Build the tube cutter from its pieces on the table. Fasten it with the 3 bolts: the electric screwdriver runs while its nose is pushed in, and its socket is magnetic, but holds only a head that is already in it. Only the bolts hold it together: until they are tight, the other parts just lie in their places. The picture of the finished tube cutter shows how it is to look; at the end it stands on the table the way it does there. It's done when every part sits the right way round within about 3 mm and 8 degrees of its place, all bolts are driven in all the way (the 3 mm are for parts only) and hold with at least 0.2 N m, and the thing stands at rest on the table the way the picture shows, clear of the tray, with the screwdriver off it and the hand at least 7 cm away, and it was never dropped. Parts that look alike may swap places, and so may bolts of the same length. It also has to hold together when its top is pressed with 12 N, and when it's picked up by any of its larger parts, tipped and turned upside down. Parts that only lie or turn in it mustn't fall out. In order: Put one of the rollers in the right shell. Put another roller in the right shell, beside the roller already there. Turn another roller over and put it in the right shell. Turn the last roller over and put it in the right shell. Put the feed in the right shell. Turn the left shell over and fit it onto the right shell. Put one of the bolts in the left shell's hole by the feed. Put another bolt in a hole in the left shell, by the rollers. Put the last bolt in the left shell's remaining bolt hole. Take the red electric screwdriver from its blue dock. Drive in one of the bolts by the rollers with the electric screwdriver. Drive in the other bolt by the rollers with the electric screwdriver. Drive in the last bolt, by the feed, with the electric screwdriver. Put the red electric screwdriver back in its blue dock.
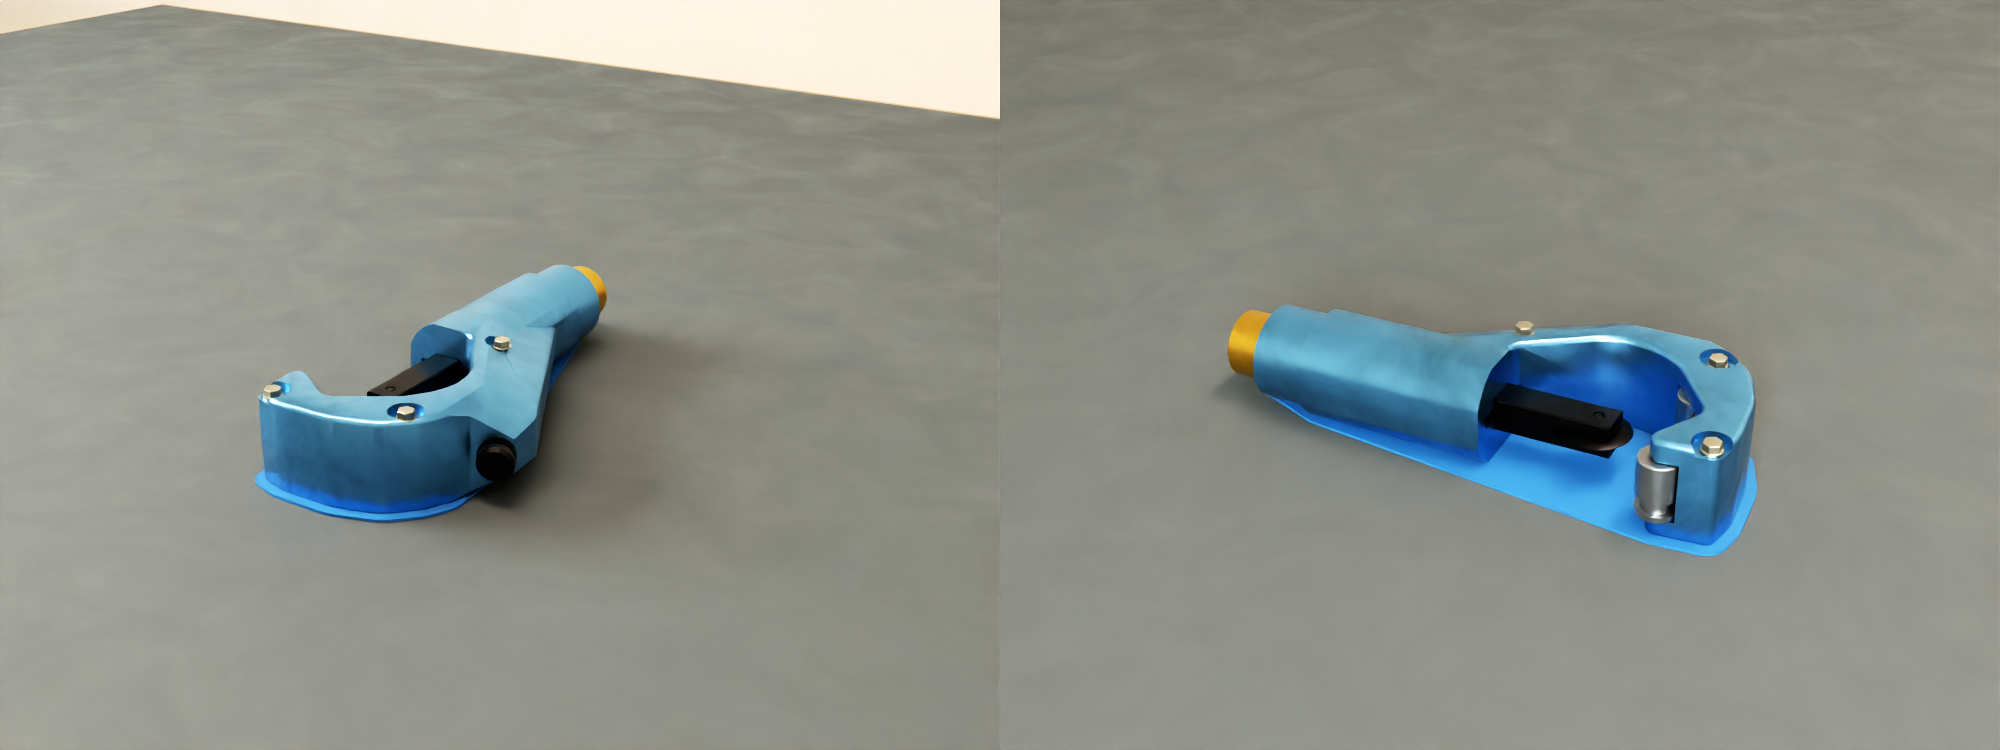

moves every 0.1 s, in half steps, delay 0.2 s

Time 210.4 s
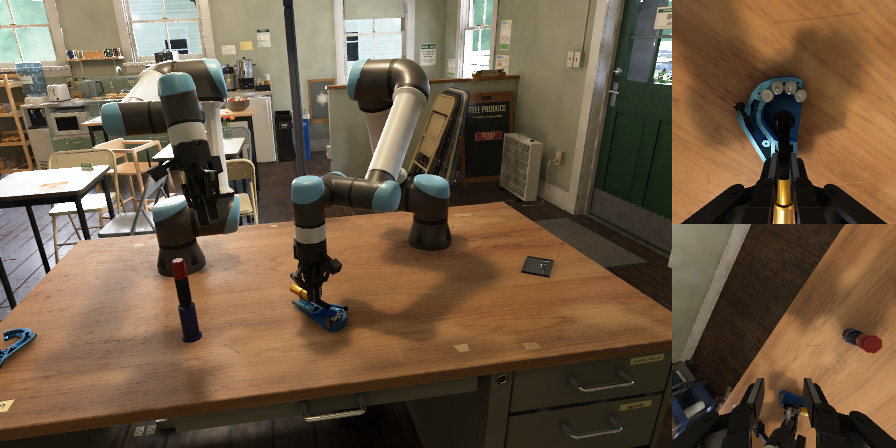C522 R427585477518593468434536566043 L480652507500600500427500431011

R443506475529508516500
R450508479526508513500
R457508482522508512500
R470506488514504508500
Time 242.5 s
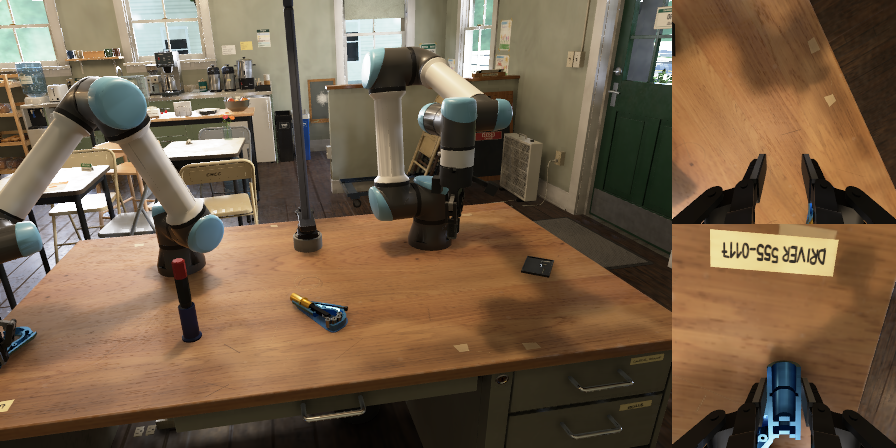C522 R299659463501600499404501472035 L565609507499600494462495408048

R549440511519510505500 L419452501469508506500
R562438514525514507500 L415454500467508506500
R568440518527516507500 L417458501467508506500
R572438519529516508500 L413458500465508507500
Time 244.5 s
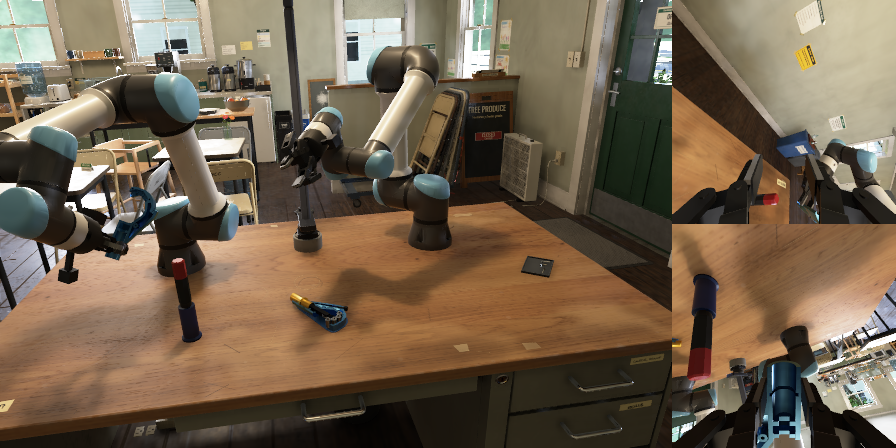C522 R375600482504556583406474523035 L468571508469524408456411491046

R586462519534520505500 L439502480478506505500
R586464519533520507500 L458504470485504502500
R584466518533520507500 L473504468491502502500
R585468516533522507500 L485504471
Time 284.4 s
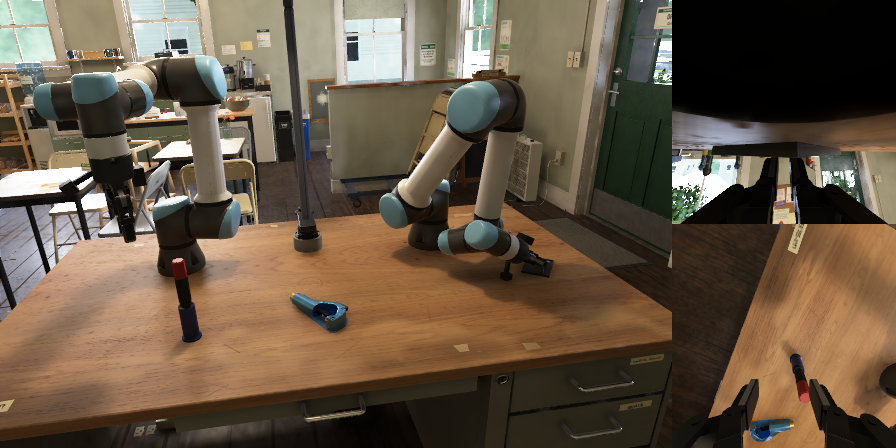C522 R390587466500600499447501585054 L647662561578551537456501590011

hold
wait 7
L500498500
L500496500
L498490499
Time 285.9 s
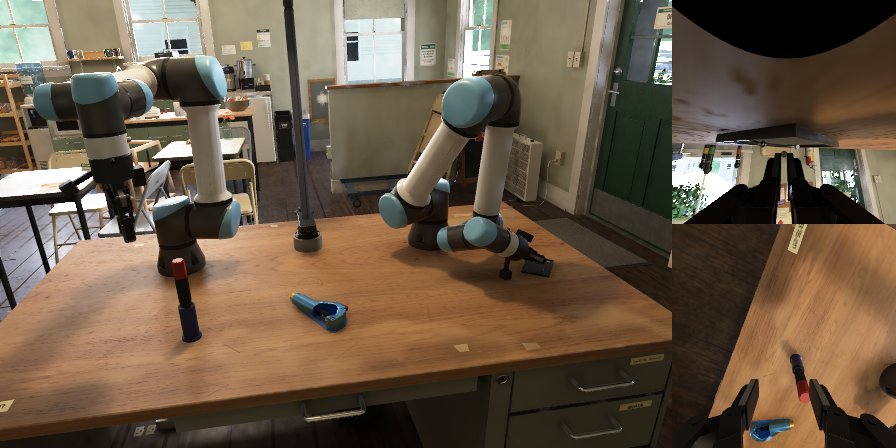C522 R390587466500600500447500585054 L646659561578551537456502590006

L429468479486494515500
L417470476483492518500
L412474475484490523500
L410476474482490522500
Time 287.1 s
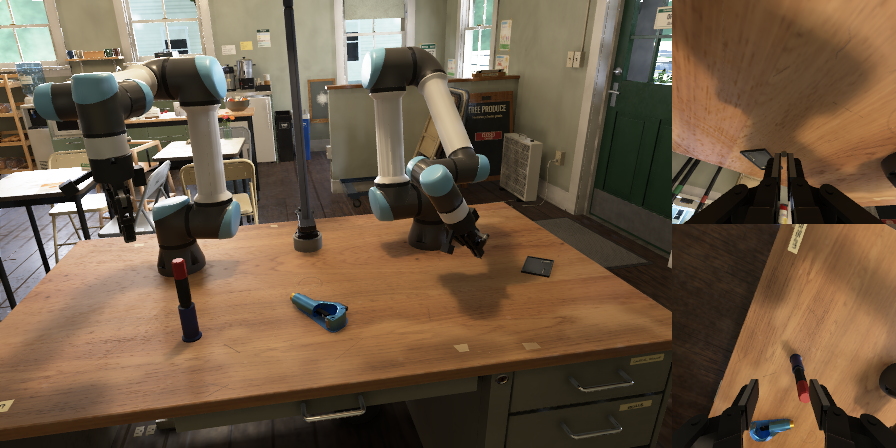C522 R390587466500600500447500585054 L592643545548585523439514578006

L404492471484490523500
L405494469482492522500
L405494469480492522500
L407494469482490520500
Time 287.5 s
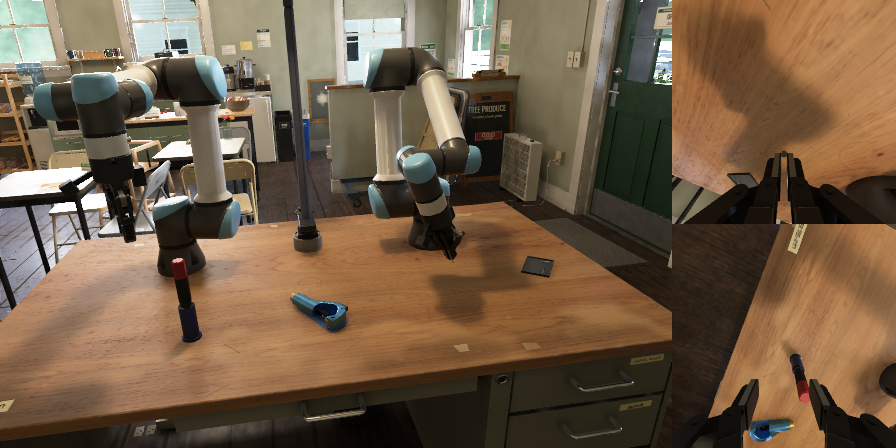C522 R390587466500600500447500585054 L571641539534593514431514571006

L407496469482490520500
L404498471482492522500
L406498471480492522500
L409498470480492522500
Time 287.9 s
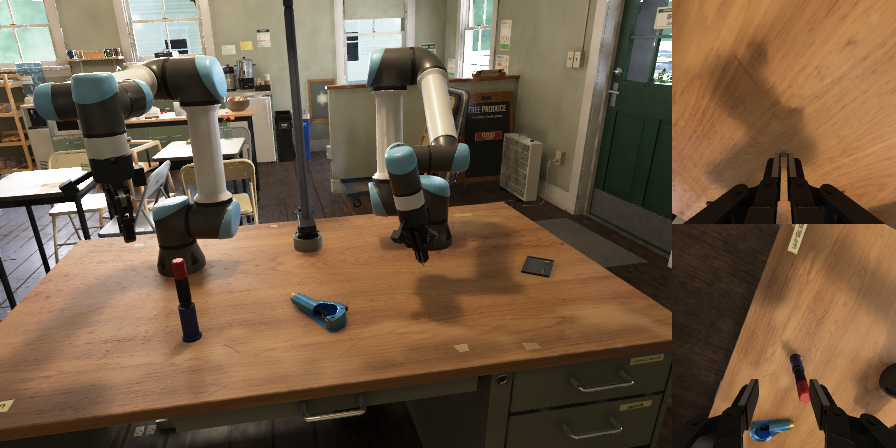C522 R390587466500600500447500585054 L550640532520598503425513565006

L407500469482492522500
L403502468482492522500
L405502469480492520500
L405504469480490520500
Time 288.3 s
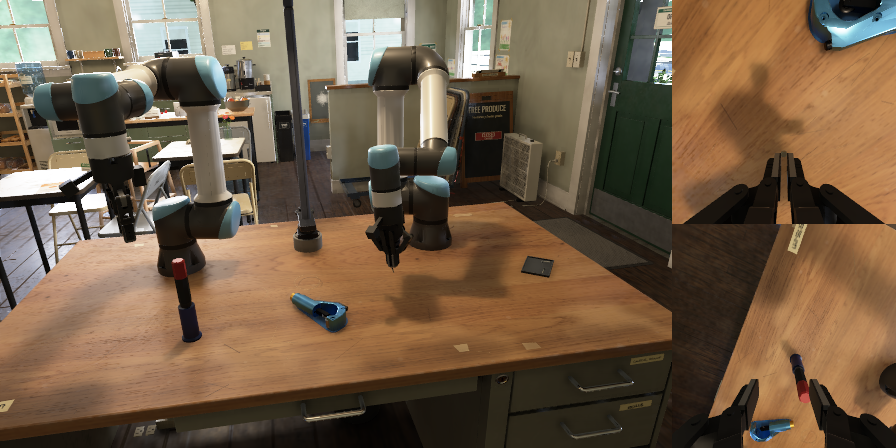C522 R390587466500600499447500585054 L530640526506599491419510558006

L405508469480490522500
L403512468480492522500
L407512469480494522500
L408516472482492520500
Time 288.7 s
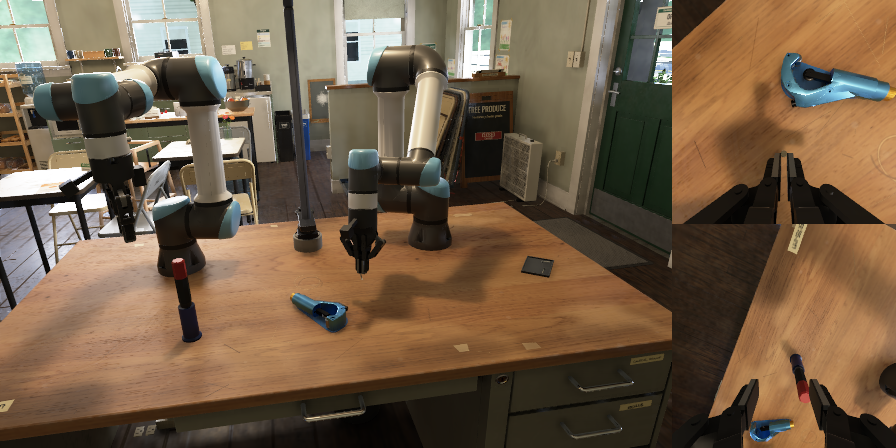C522 R390587466500600499447500585054 L509641520494597477414507551006

L420522475485492519500
L439524480486496515500
L462526486489498510500
L480524491
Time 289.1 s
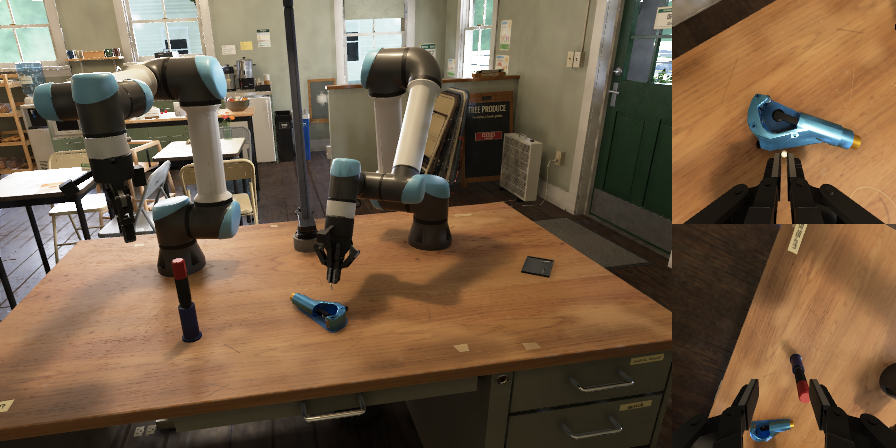C522 R390587466500600499447500585054 L491645515484593466411501545006

L491516496497500503500
L499508498
hold
hold
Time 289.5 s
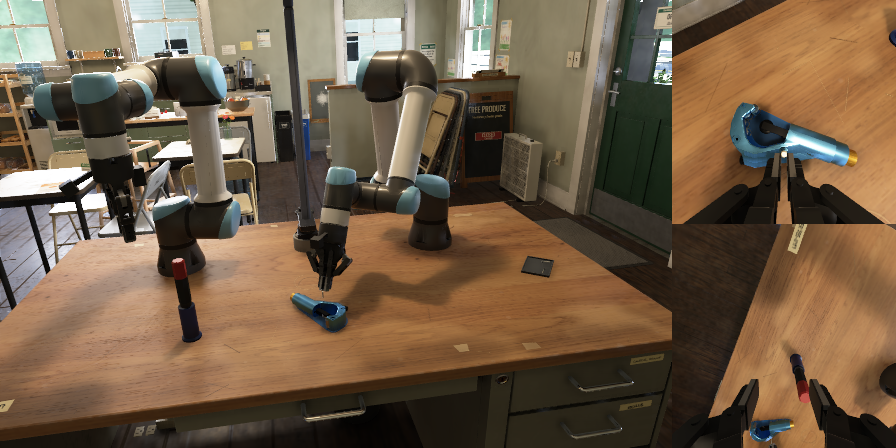C522 R390587466500600499447501585054 L486648513481590462411500545006

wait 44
L500502500
L499504502
L501508502
L502508501
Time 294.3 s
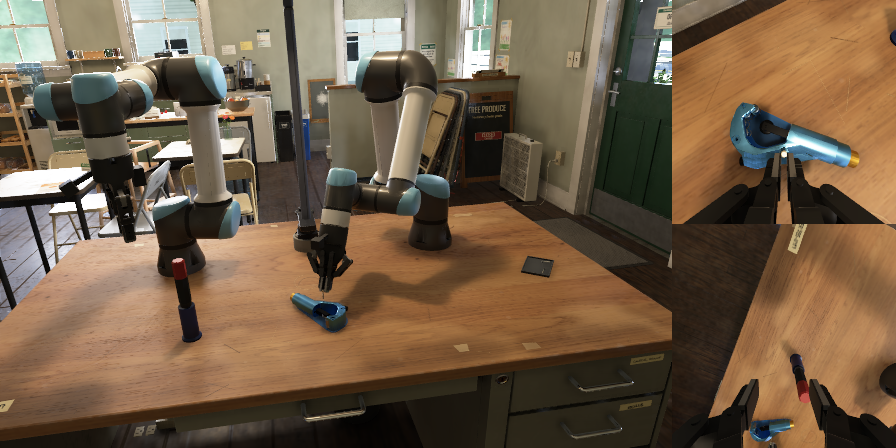C522 R390587466500600499447501585054 L487649513481590462411500545006

L501508498
hold
L500504500
L500504500
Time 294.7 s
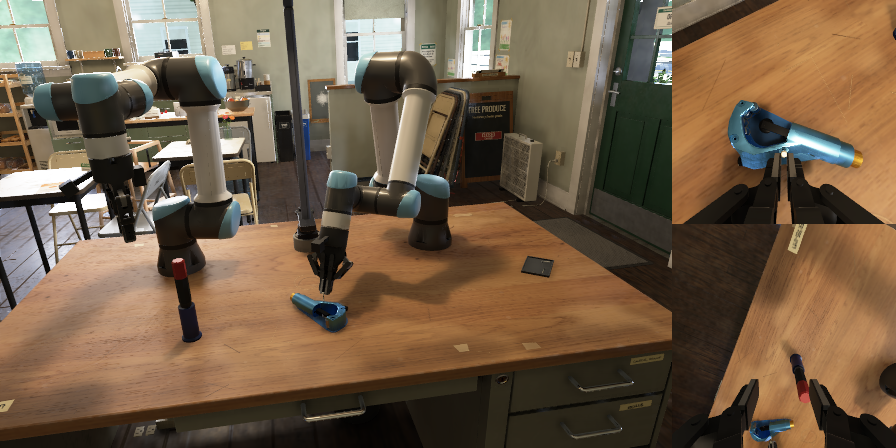C522 R390587466500600499447501585054 L487651513481590462411500545006

L500504500
L500506500
L500506500
L500508500
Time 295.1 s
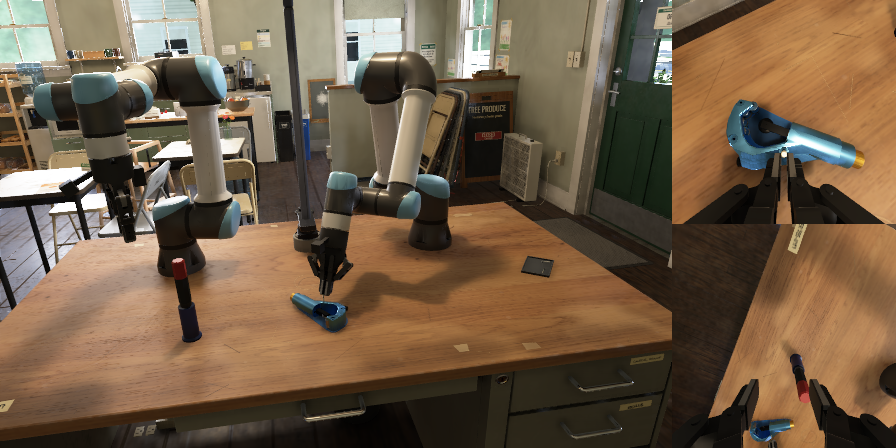C522 R390587466500600499447501585054 L487652513481590462411500545006

L500508500
L500510500
L500510500
L500508500
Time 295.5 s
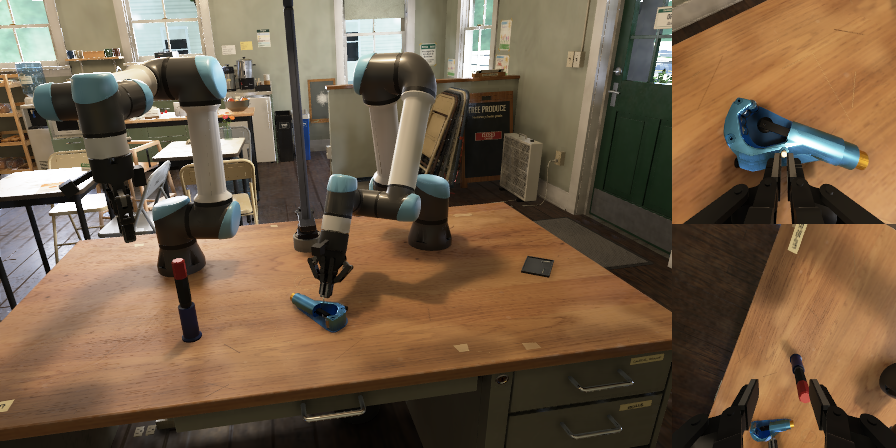C522 R390587466500600499447501585054 L487653513481590462411500545006

L500506500
hold
hold
hold
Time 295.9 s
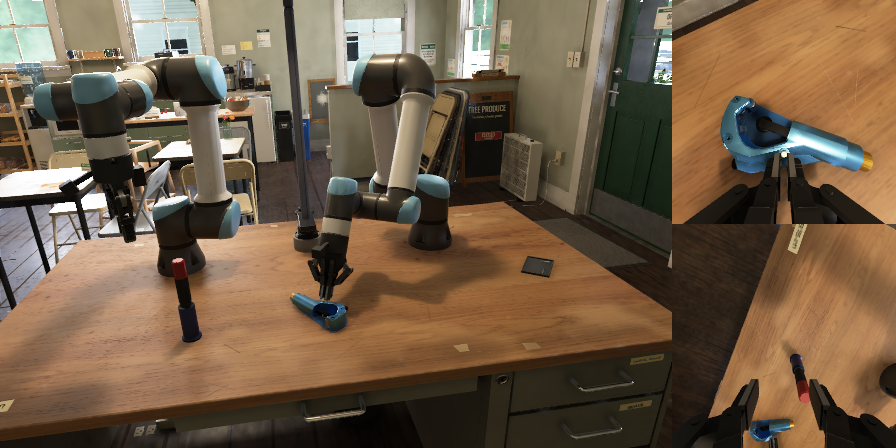C522 R390587466500600499447501585054 L487655513481590462411500545006

hold
hold
L500502500500500500515
L500502500500500500505
L500500500
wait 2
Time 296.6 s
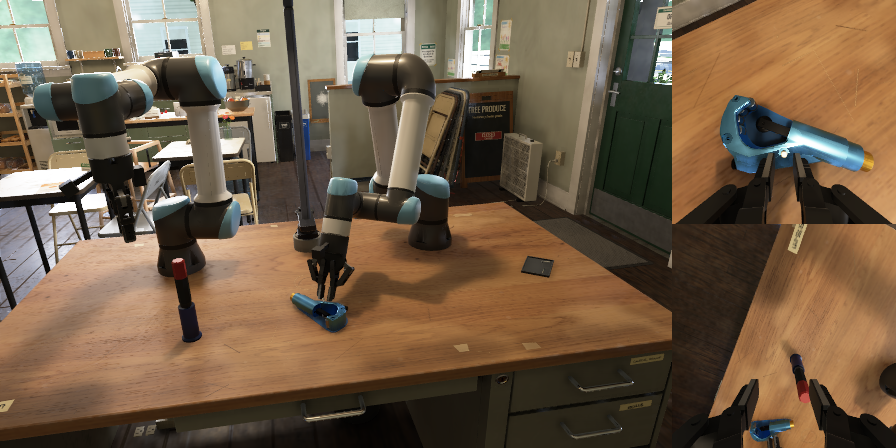C522 R390587466500600499447501585054 L487655513481590462411500545014

L500498500
L500494500
L500484500
L500474500
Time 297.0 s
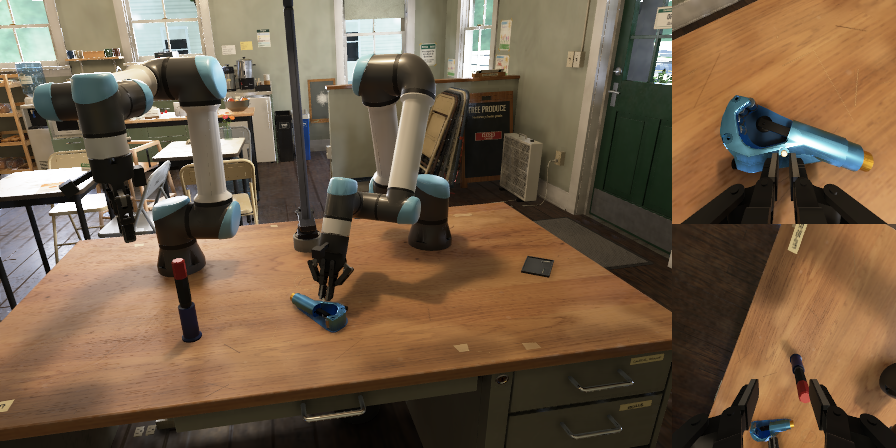C522 R390587466500600499447501585054 L487655513481590462411500545011

L499466502
L499464502
L500472500
L502484501
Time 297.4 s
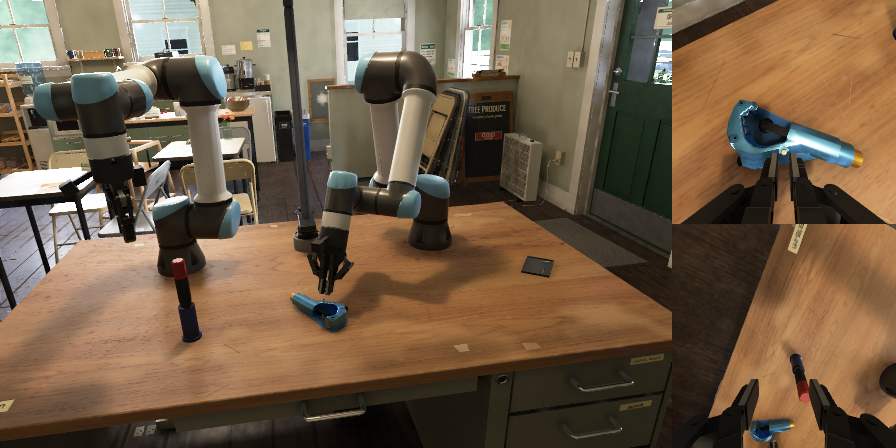C522 R390587466500600500447501585054 L487650513481590462411500545011

hold
hold
hold
hold
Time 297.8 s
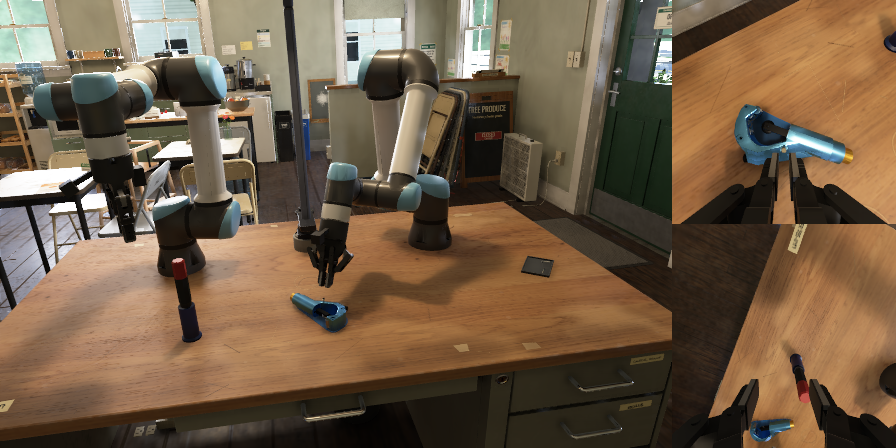C522 R390587466500600499447501585054 L487645514481590462411500545011

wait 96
L502498501
L508498502502496501500
L521494508502492501500
L542488513504486501500
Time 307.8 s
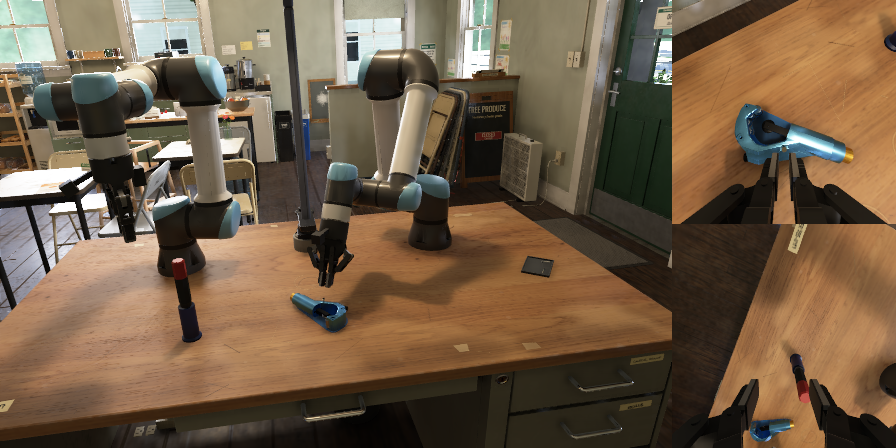C522 R390587466500600499447501585054 L487645514481590462410500544011

L561484518505478503500
L578484525505472503500
L586484527505470503500
L589484530508468502500
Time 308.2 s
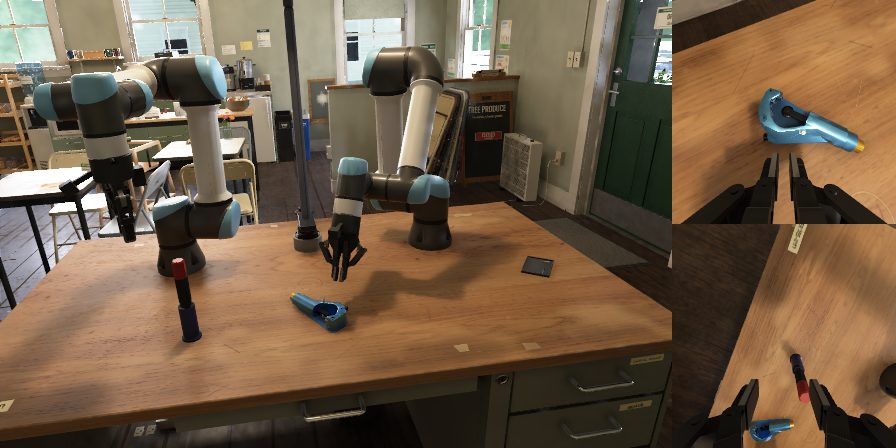C522 R390587466500600499447501585054 L498643517484591462405496532011

L589488530510468503500
L594490529510468503500
L594490529508468502500
L592490528508468502500
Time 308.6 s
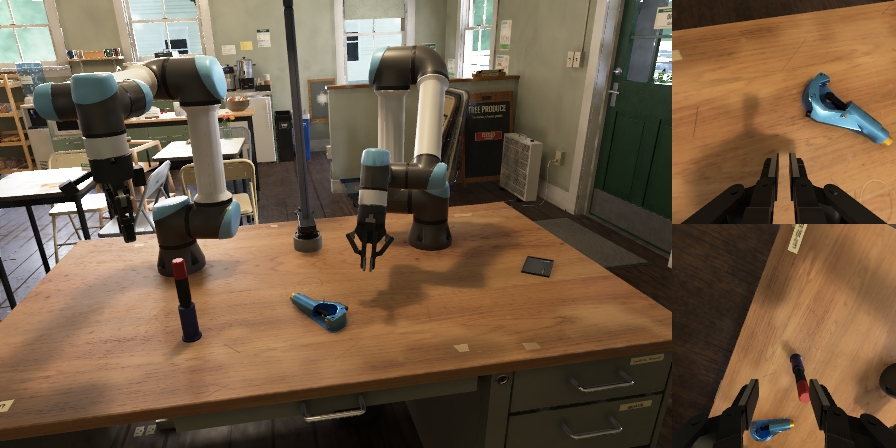C522 R390587466500600500447501585054 L518640524489593464401492509011

L592492528508468502500
L590494528508468502500
L590494528508466502500
L594496529510466501500
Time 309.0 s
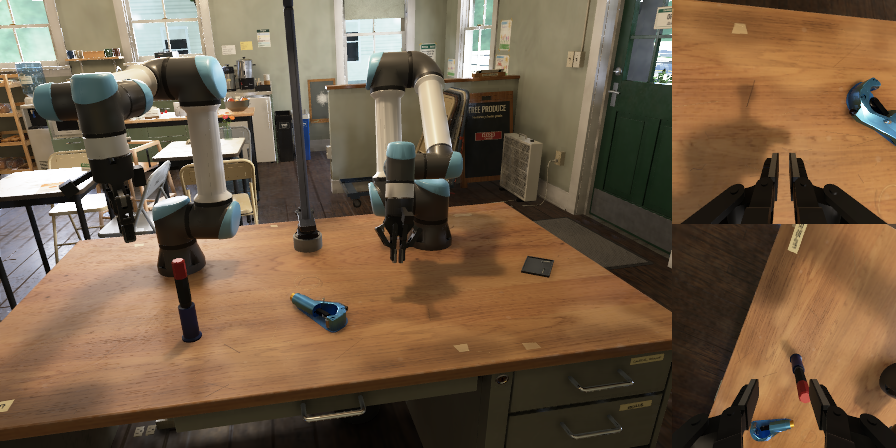C522 R390587466500600500447501585054 L538638530494594467402488485011

L592498528510468503500
L591498530508468502500
L591500530508468502500
L591500530510468503500
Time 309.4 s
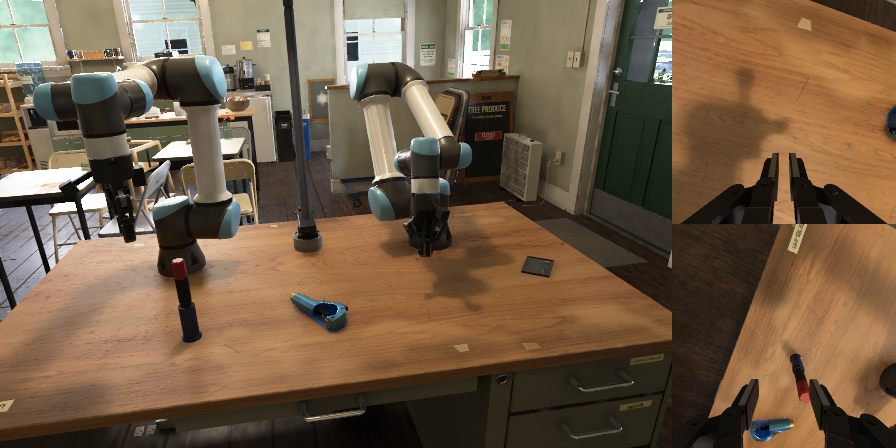C522 R390587466500600500447501585054 L558638537498596471409487461011

L591500530510468503500
L594502529508466502500
L592504528508466502500
L593504533510468503500
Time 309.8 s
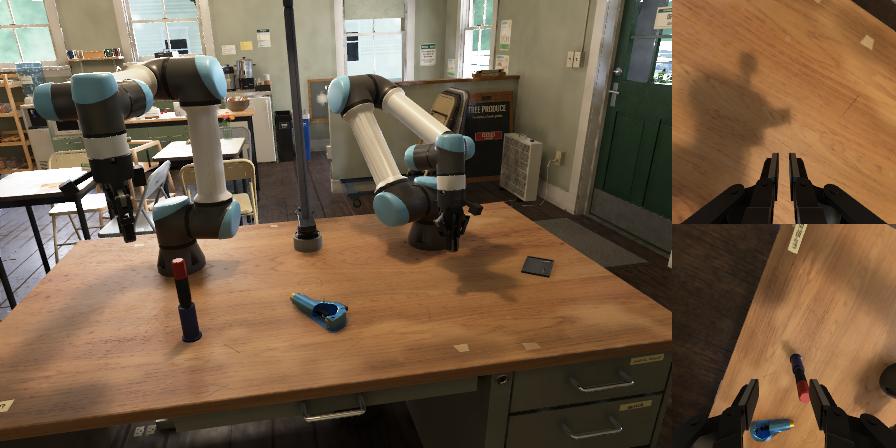C522 R390587466500600499447501585054 L578638544502597476421487440011

L591506532510468503500
L591508530510468503500
L591508530508468502500
L593510531508468502500
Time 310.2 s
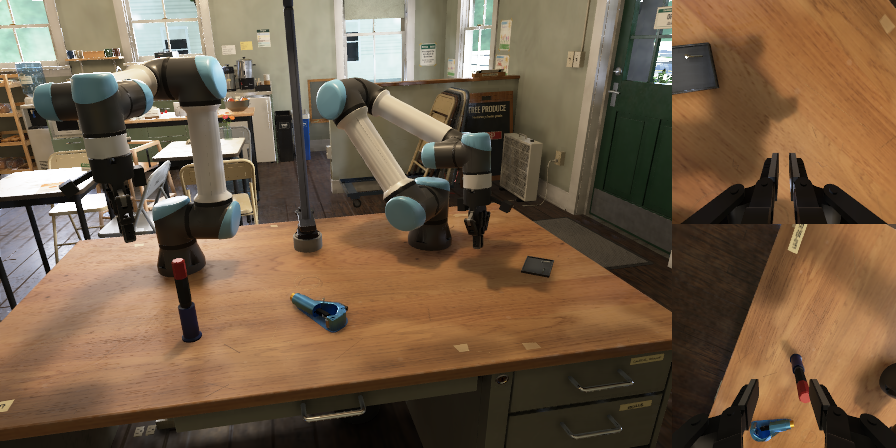C522 R390587466500600499447501585054 L598639551504598483439489421011

L593512533510468503500
L593514533510468503500
L591514530508468502500
L594516529508466502500
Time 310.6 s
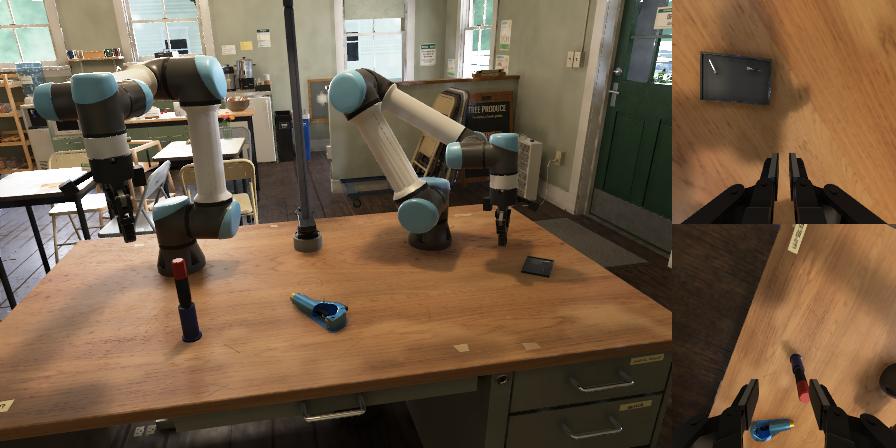C522 R390587466500600499447501585054 L618642558504599490460492409011

L592518528508468502500
L588522527508468502500
L578526525506472500500
L567532520506478500500
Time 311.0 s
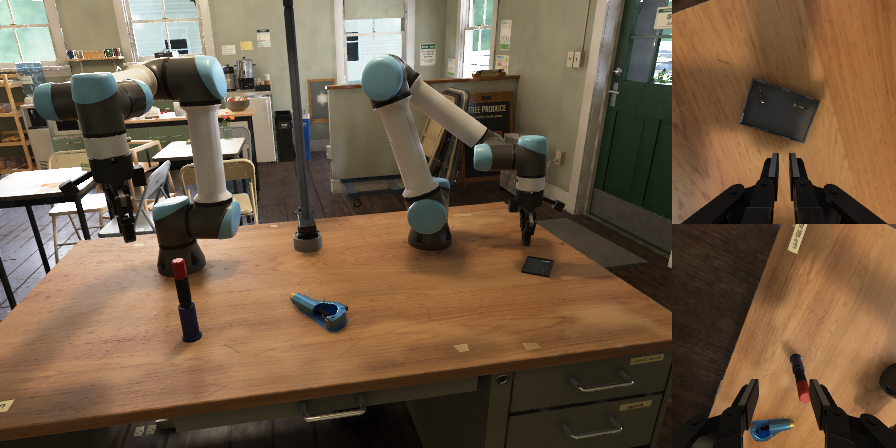C522 R390587466500600499447501585054 L638646565502600496484496401011

L548534513504486501500
L525530507502492499500
L510524503
L504518501
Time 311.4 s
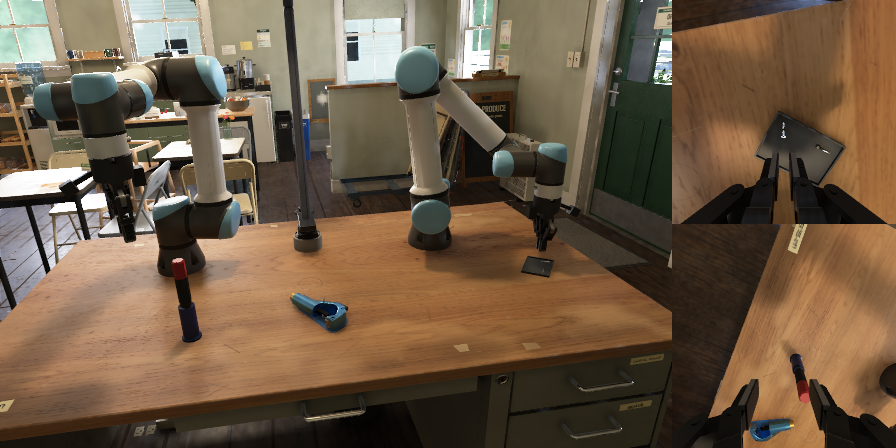C522 R390587466500600499447501585054 L650652569500600499498499400011

L502508501
L500502500
hold
hold
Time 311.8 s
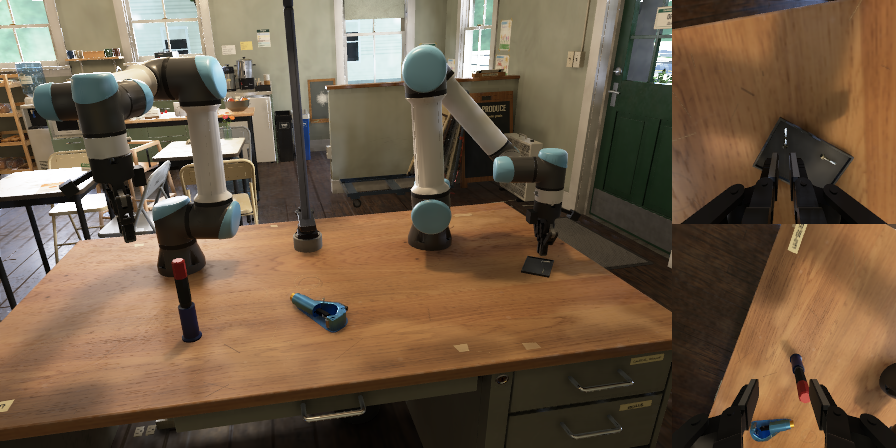C522 R390587466500600499447501585054 L651655569501600500499500400011

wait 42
L500502500
L500506500
L498510499
L496520499499502502500
L496526499
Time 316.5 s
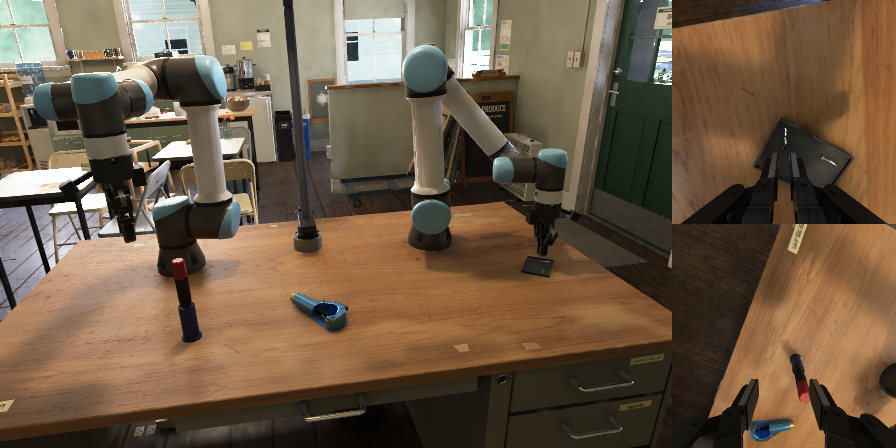C522 R390587466500600499447501585054 L651656569502600500499500400011

L498526499
L501518498
L500512500
L500506500
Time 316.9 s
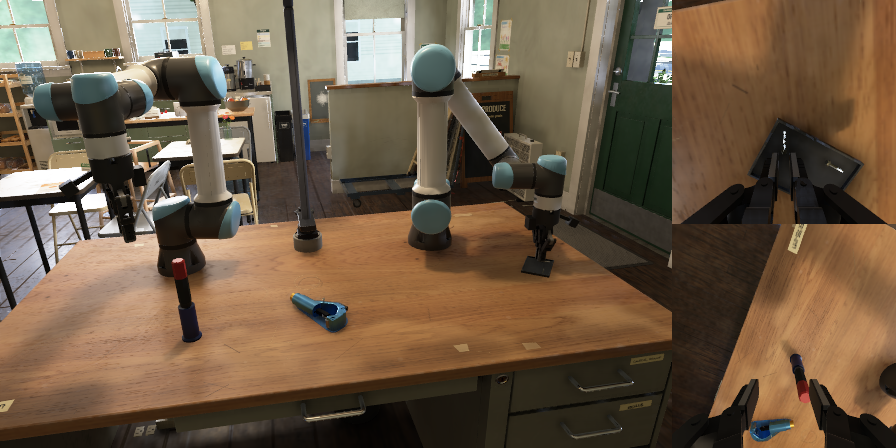C522 R390587466500600499447501585054 L650661569500600500498500400011

L500502500
L500500500500500500489
hold
hold
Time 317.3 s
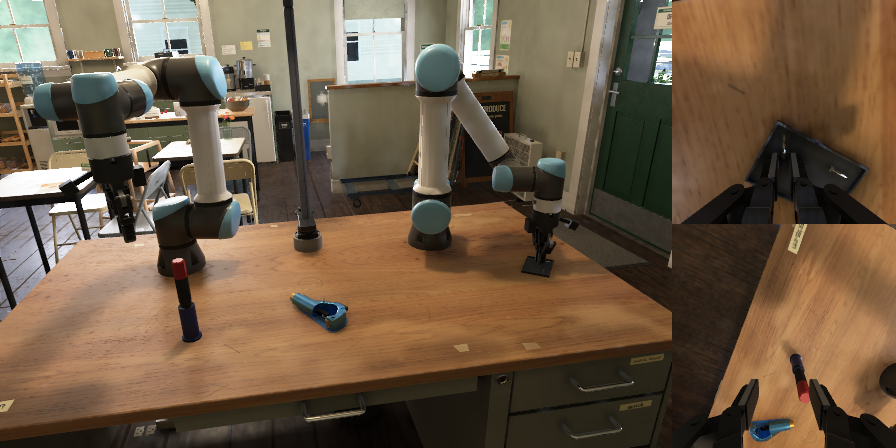C522 R390587466500600499447501585054 L650662569501600500498500400011

hold
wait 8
L500496500
L498488499500502500500
L492480498
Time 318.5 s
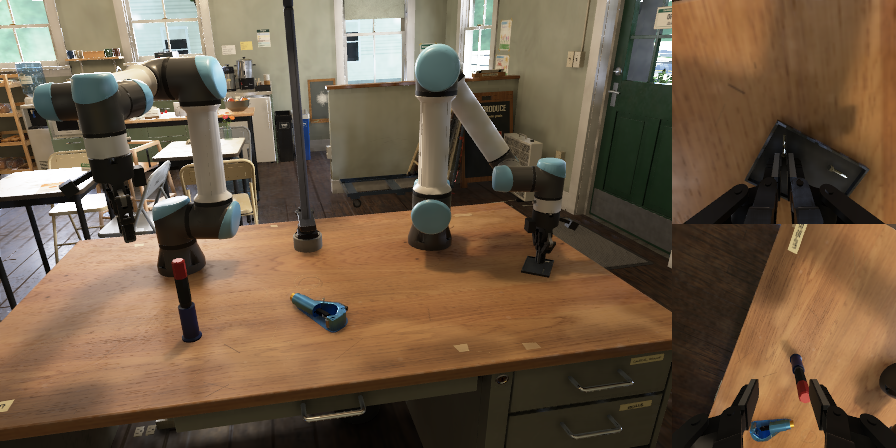C522 R390587466500600499447501585054 L650662569501600500498500400006

L479472492500504500500
L460468485500506500500
L442470478500510500500
L426476474500512500500
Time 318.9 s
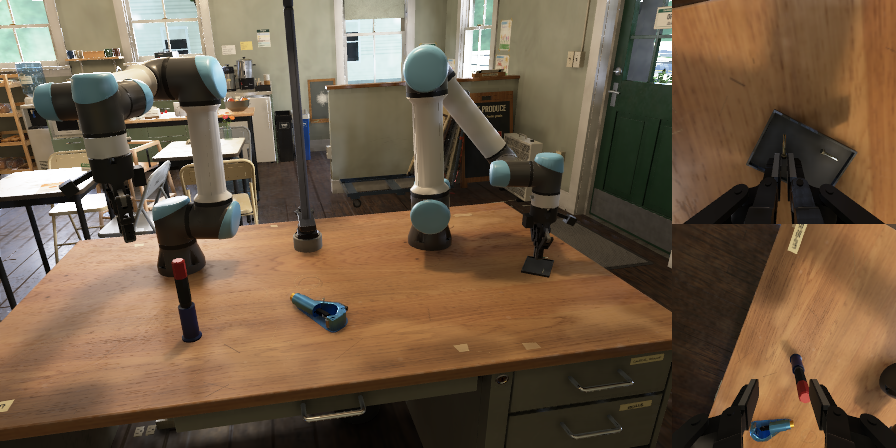C522 R390587466500600499447500585054 L647657567501600500496500400006

L414478471499512502500
L413482471499514502500
L411486470499514502500
L413490469499514502500
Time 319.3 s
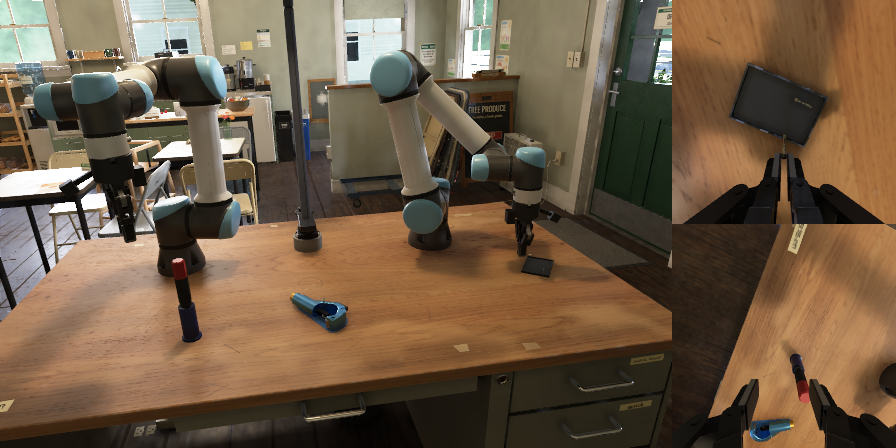C522 R390587466500600500447500585054 L630652561502600499487500401006

L413492469499514502500
L412492466499516502500
L414494467499516504500
L412496466499514504500
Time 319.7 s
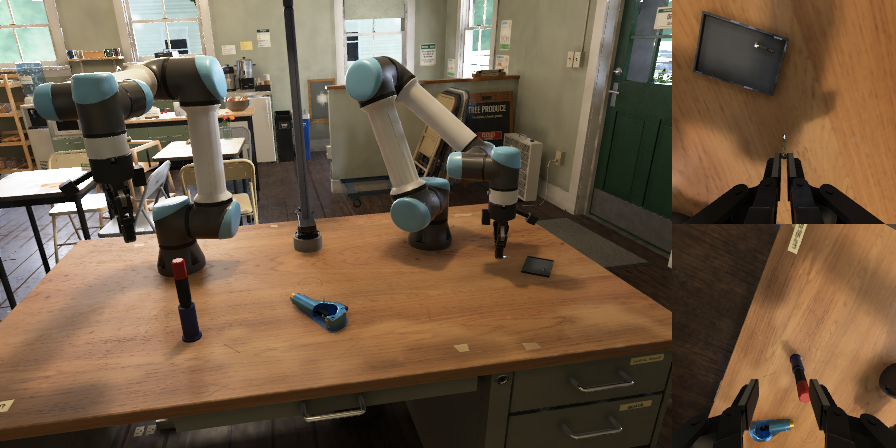C522 R390587466500600500447500585054 L611650554502600500476500403006

L413500469499514502500
L415502469499514502500
L415504469499514504500
L411504468499514502500
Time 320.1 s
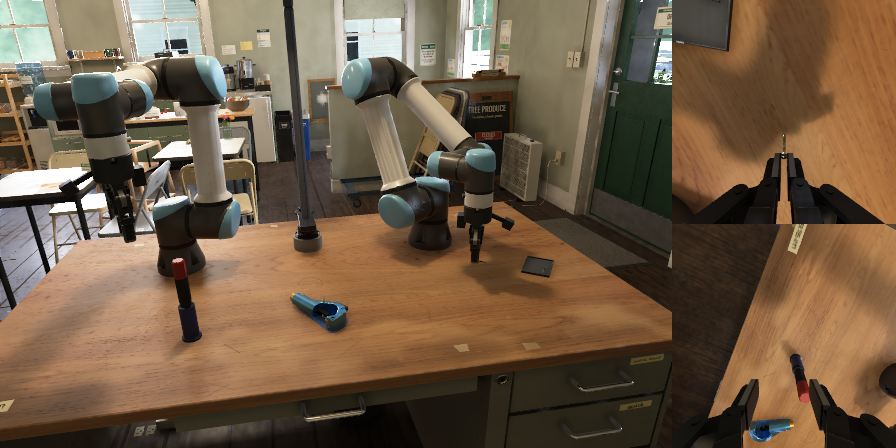C522 R390587466500600500447500585054 L591649547502600500465500406006

L409508468499514502500
L412510466497514503500
L412512466499514504500
L413512469499514502500
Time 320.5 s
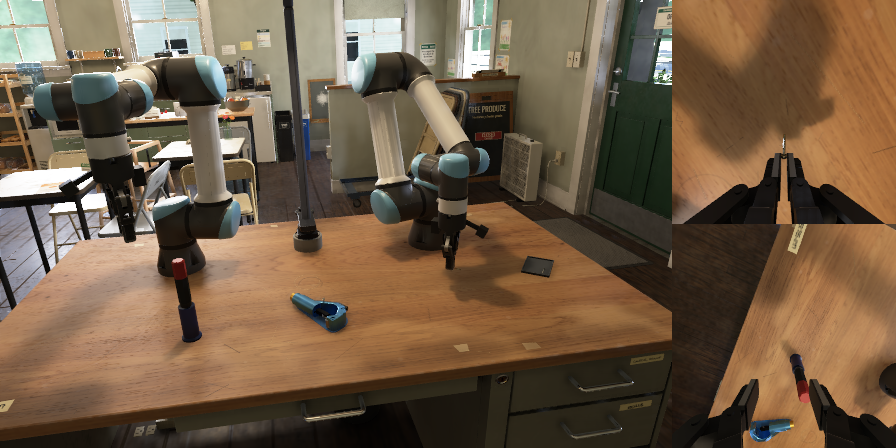C522 R390587466500600500447500585054 L572650540501600500455500411006

L413514469498514501500
L411516468499514504500
L413518469499514504500
L414522467499514502500
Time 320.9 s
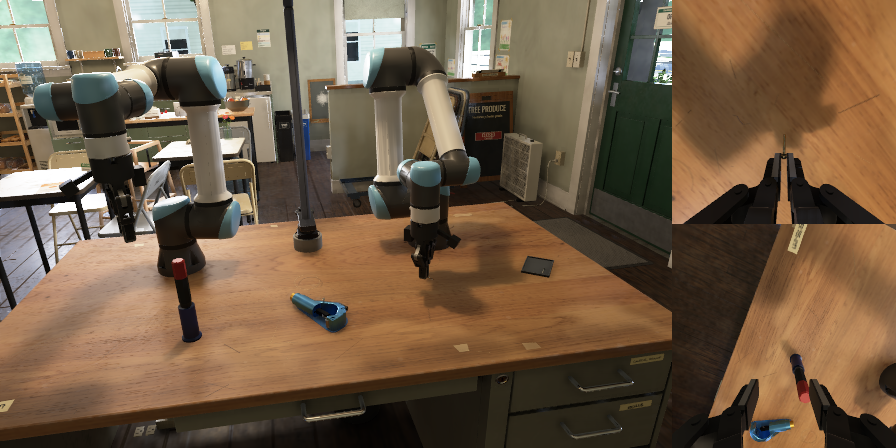C522 R390587466500600499447500585054 L552653533501600499446500416006

L417526470499514502500
L421530471499514504500
L436528477499510504500
L453526483499508502500
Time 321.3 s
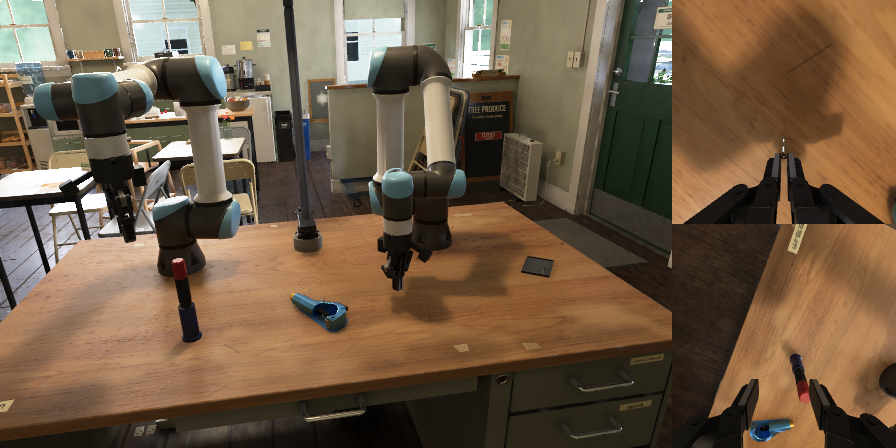C522 R390587466500600499447500585054 L533658526501600500437500422006

L470520488
L486516492
L495510497
hold
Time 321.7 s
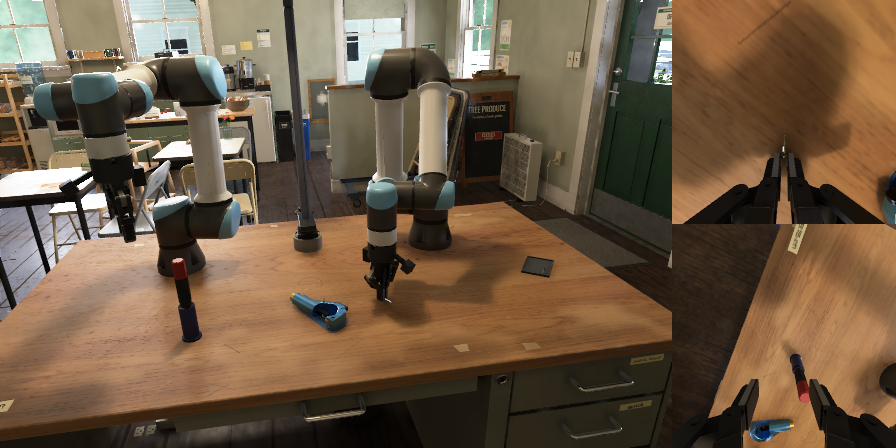C522 R390587466500600499447501585054 L524663523500600500434500425006

hold
L502504499
hold
hold
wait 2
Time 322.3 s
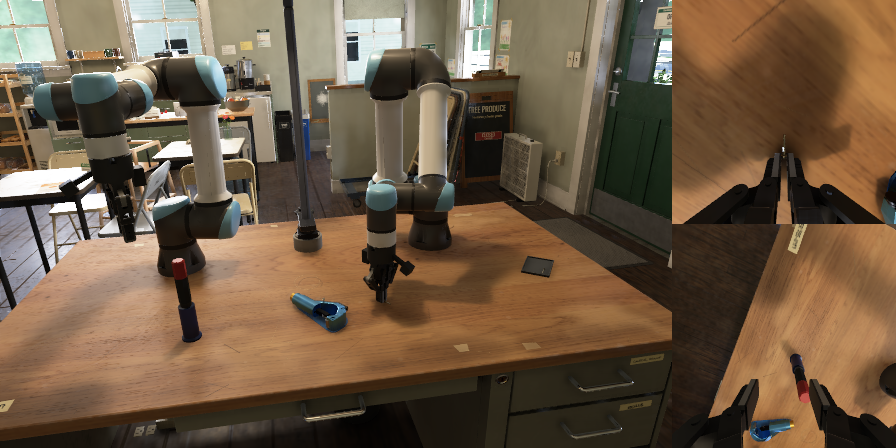C522 R390587466500600499447501585054 L524663522500600499434499425006

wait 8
L500504500500502500514
L500504500500502500505
hold
hold
hold
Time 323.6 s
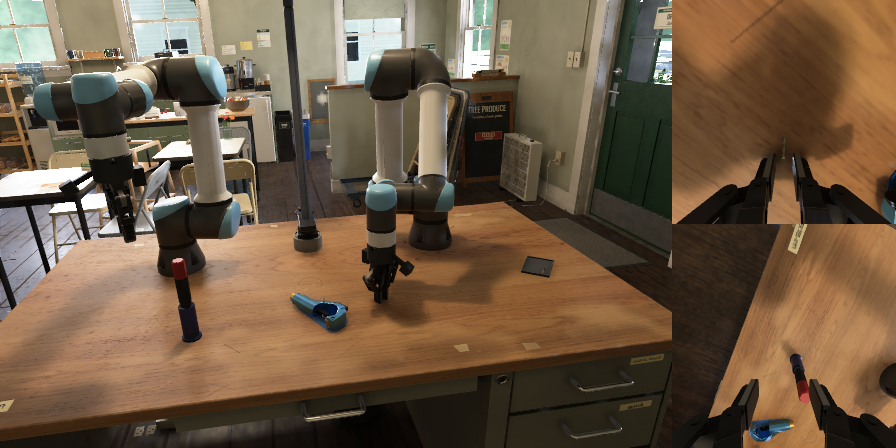C522 R390587466500600499447501585054 L524663522500600499433499426009

L502502501
hold
L500496500
L500490500
